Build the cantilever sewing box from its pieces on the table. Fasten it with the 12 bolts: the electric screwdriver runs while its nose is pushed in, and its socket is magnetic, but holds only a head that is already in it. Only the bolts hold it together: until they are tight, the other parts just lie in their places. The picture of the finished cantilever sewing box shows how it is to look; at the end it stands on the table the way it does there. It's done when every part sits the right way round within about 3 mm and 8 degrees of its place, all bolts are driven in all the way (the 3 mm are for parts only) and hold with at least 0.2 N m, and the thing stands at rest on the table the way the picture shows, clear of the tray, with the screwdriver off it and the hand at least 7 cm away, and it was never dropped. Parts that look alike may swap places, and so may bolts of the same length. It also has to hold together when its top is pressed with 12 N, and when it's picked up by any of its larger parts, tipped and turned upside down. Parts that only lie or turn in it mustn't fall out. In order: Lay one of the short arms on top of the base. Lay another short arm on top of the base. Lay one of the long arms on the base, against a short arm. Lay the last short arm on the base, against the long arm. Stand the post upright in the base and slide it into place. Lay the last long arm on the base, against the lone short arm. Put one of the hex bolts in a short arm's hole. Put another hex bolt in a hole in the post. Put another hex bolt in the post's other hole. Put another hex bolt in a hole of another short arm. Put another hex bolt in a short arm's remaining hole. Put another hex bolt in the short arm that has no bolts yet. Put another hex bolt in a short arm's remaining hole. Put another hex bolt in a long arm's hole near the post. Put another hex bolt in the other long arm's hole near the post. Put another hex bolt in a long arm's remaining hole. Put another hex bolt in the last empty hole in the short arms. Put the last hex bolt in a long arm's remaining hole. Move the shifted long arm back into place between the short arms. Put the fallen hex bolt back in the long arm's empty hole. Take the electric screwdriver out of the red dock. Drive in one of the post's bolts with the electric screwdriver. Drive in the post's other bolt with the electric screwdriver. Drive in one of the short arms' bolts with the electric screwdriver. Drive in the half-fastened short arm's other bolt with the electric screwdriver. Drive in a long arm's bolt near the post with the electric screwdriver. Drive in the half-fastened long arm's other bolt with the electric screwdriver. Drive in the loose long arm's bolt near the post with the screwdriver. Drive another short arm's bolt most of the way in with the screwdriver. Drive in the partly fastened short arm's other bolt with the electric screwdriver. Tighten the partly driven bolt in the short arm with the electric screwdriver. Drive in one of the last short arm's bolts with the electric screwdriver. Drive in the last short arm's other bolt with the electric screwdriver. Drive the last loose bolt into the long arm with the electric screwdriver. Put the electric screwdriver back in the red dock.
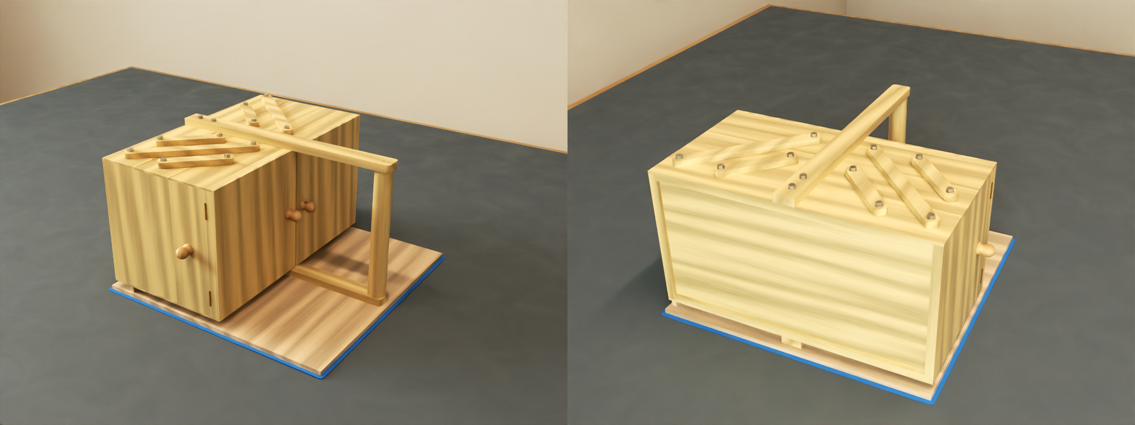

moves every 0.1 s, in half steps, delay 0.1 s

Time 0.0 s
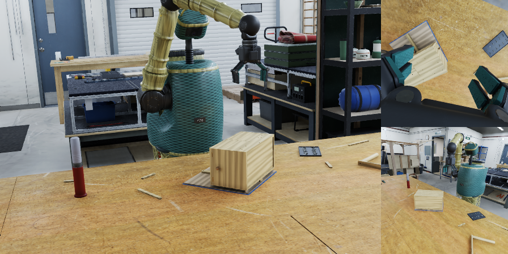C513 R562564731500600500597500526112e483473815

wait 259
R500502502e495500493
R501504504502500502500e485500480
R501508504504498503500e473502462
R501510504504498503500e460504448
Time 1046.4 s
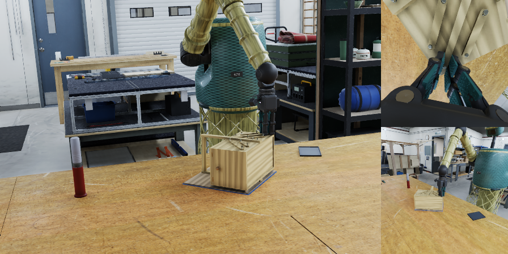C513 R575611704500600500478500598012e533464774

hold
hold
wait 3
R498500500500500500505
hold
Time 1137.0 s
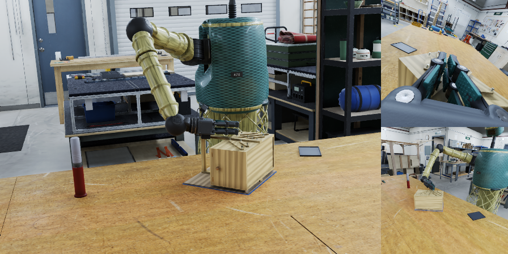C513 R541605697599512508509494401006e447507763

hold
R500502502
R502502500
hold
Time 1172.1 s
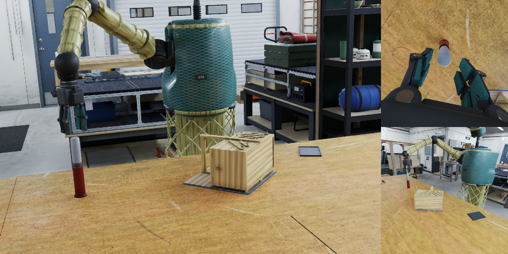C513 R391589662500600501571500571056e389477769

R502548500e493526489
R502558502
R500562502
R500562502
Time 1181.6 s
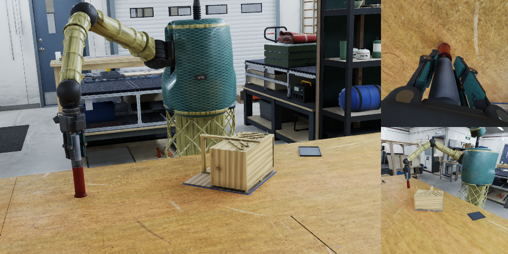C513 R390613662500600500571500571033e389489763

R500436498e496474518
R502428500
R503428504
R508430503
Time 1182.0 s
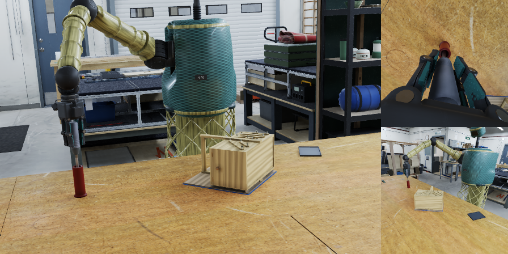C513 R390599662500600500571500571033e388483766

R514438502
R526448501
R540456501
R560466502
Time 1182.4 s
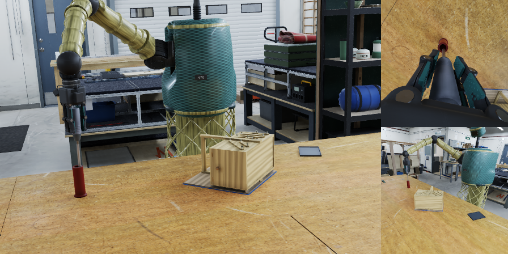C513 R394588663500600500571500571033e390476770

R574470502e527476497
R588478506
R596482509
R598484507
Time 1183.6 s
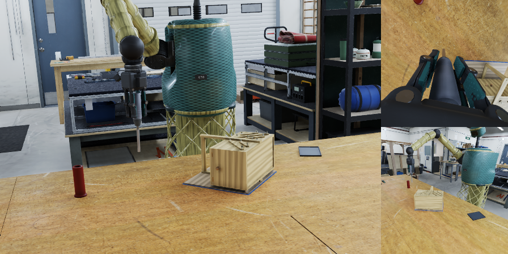C513 R451577665500600500571500571033e418461765

R591482512e547486496
R593482510
R596480509
R596480509
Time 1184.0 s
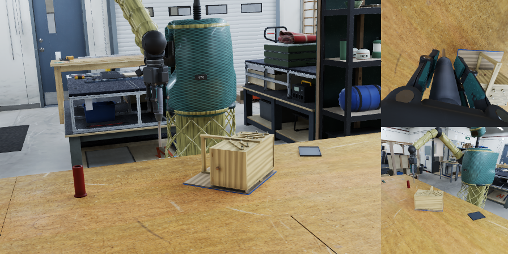C513 R471574667500600500571500571033e429458764

R596482509
R594484506e553498493
R596486505
R598488503
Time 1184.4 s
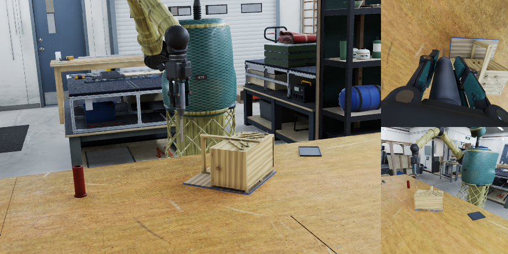C513 R492571668499600500571500571033e442456763

R600490503
R598492507
R594496508
R594498506e556512489
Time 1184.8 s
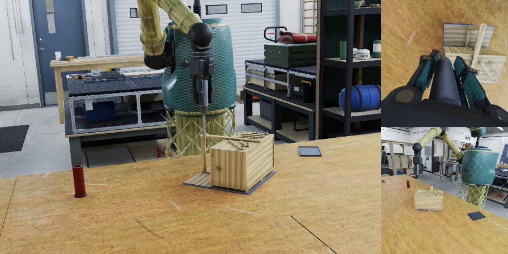C513 R513569669499600500571500571033e456456761

R595500502
R595498500
R596496505
R596494509
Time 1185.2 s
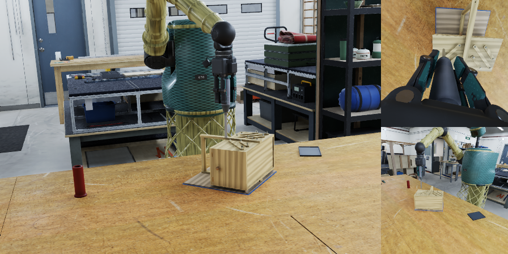C513 R533569670499600501571500571033e469460759

R594494508
R582500505
R568506505
R550508505
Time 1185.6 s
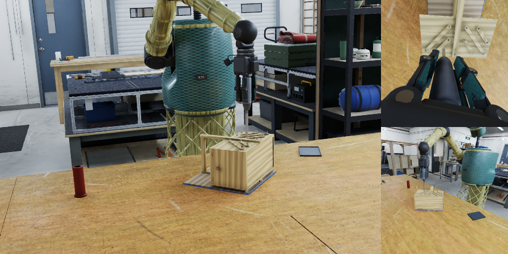C513 R552569671499600500571500571033e483464758

R534508502
R518506502
R506504503
R500500502
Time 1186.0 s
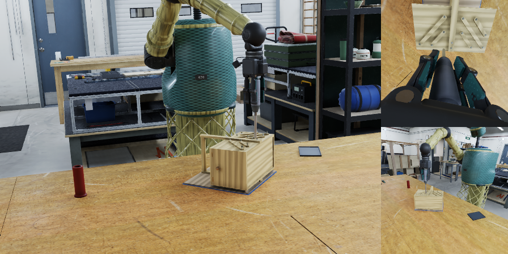C513 R558572671500600500571500571033e489467758

hold
hold
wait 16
R500500500
R500502500
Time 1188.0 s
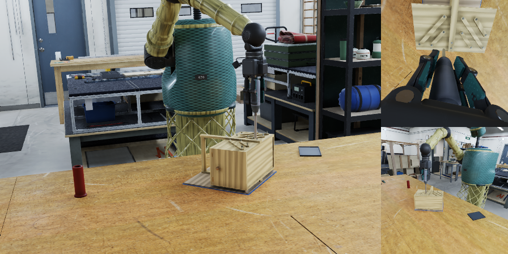C513 R558572672500600500571500571033e489467758

R500508502
R502514502
R502518502
R500514502e495508493
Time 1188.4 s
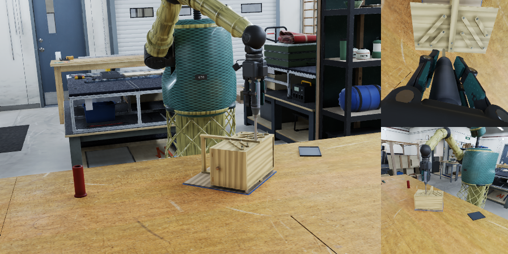C513 R558574672500600500571500571033e489467757

R498508502
R498502502
hold
hold
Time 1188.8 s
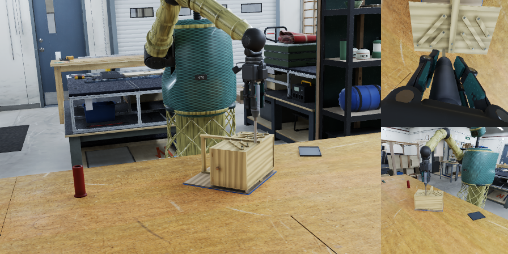C513 R558576672500600500571500571033e488469756

hold
hold
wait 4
R500500502
R498500502
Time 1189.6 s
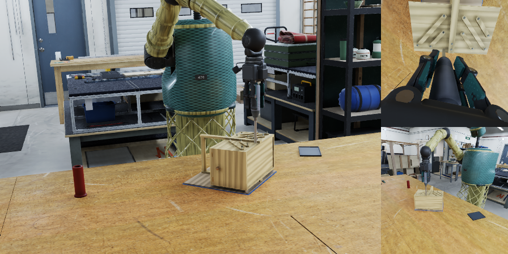C513 R558576672500600500571500571033e488469756

R498500500
R500500500
hold
R502502502
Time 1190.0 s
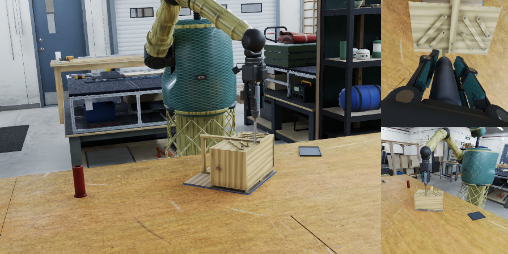C513 R558577672500600500571500571033e488469756

hold
R500500500
R500498500
hold
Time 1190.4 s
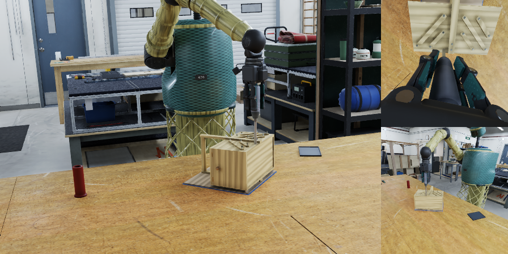C513 R558577672500600500571500571033e488469756

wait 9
R500500500
hold
R500502502
hold
hold
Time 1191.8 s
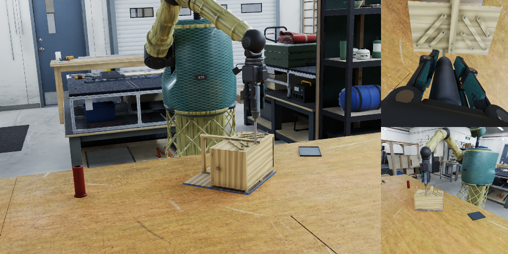C513 R558577672500600500571500571033e488469756

hold
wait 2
Re513498506
hold
R502502500
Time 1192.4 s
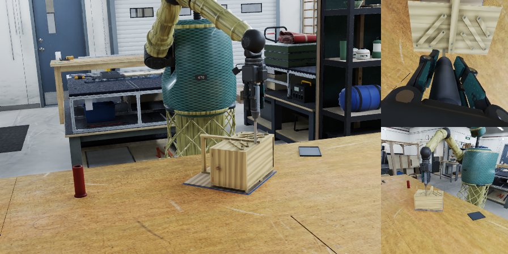C513 R558577672500600500571500571033e489469757

hold
hold
hold
hold
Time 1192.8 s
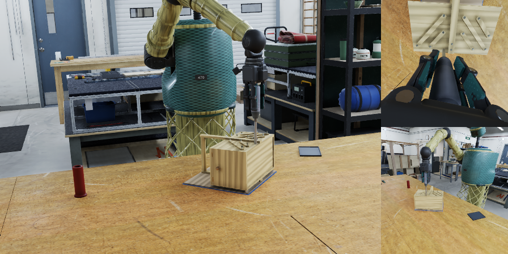C513 R558577672500600500571500571033e490469757

hold
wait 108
R500500500
R500496500
R500488500
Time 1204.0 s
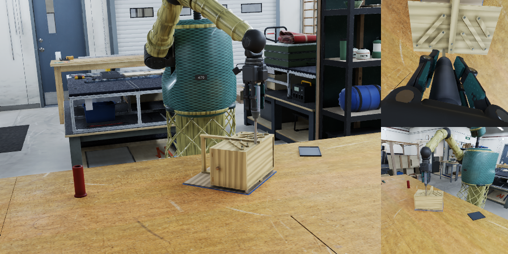C513 R558577672500600500571500571033e490468757

R500478498
R504472503
R507476507
R514482514
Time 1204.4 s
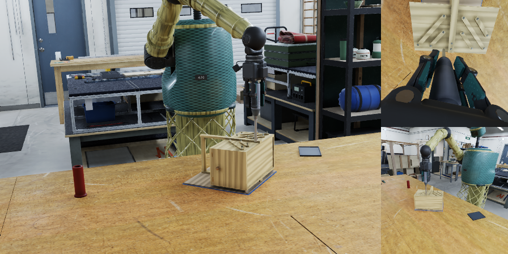C513 R558574672500600500571500571033e490467758

R521488521
R521494521
R516498516
R509500509
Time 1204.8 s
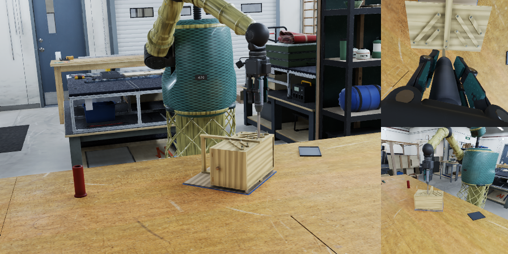C513 R562572676500600500571500571033e492465760

hold
hold
hold
hold
hold
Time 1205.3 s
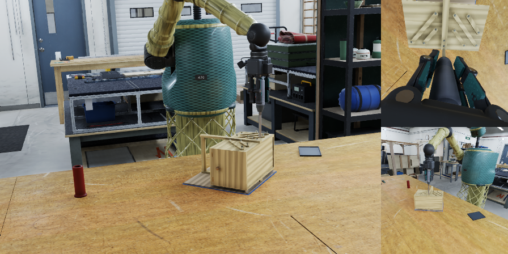C513 R563572677500600500571500571033e493465761

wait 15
R498496502
R494498503
R489498507
R487500510
R489500509
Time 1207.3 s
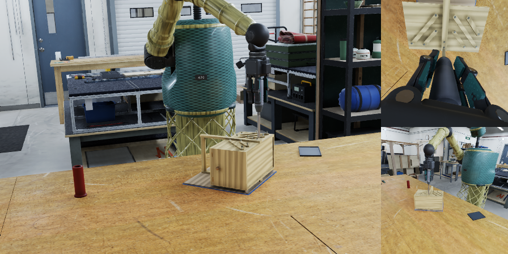C513 R562572677500600500571500571033e492464761

hold
R498498502
hold
hold
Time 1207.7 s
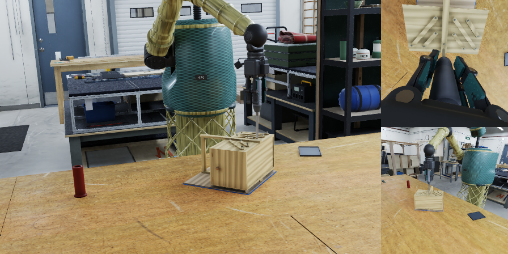C513 R560573678500600500571500571033e491463761

hold
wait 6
R500500500
hold
R500502500
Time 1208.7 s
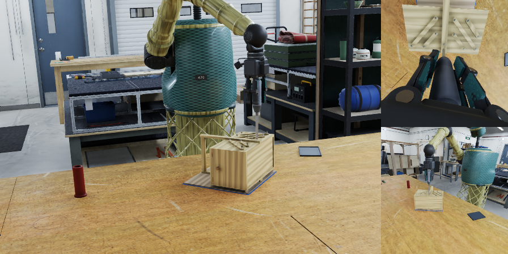C513 R560573678500600500571500571033e491463761

hold
R500502502
hold
R502502500
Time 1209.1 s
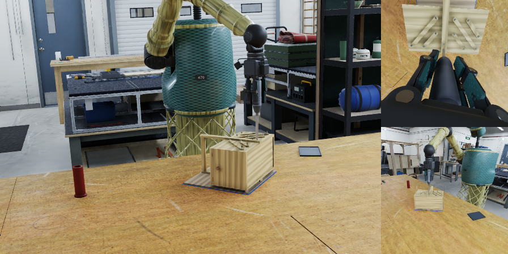C513 R560573678500600500571500571033e491463761

R502500500
R502500502
hold
R502500502
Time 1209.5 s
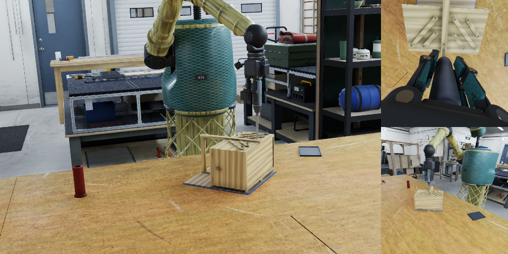C513 R561573678500600500571500571033e491463761

R502500500
hold
R500500500
R500500500
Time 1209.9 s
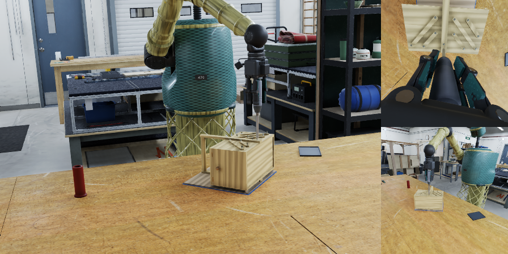C513 R561573678500600500571500571033e491463761

hold
R502500500
R504500503
R501500504
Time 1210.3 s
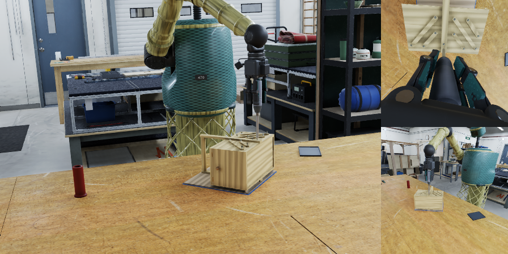C513 R561573678499600500571500571033e491463761

hold
R498500502
R496500501
R496500499
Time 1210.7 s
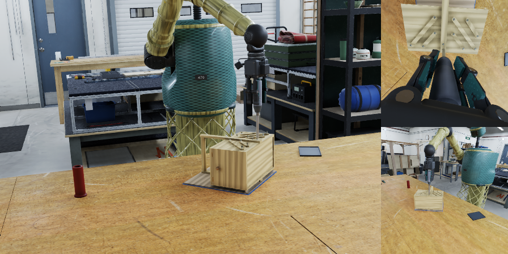C513 R561573679500600500571500571033e491463762

hold
R500500498
R500500498
R502500498
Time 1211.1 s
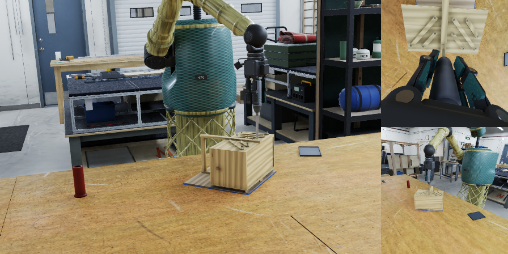C513 R561573679500600500571500571033e491463761

hold
hold
R500500502
hold
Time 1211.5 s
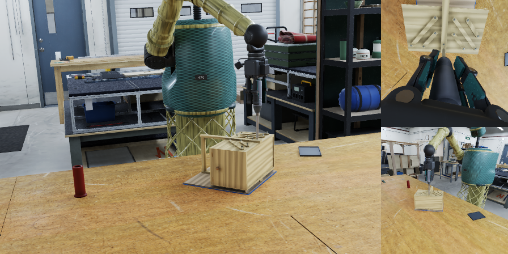C513 R561573678500600500571500571033e491463761

hold
hold
hold
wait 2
Re554486531
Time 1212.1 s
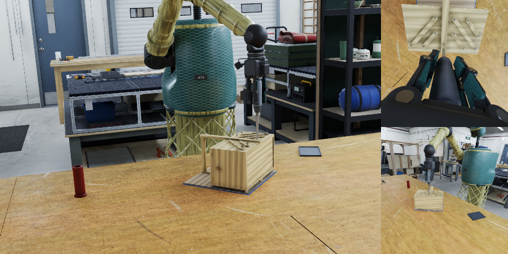C513 R561573679500600500571500571033e491463762

hold
R504498503
hold
hold
